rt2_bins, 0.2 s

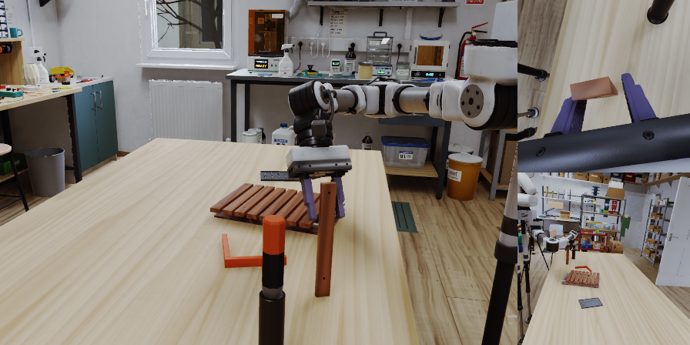R 539 126 170, -21 53 -82, 93 37 0, 42. Base. Camera 533 957 494, 15 -94 -29, -99 -16 1

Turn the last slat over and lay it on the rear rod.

0 129 127 127 154 138 129 157 128 128 128
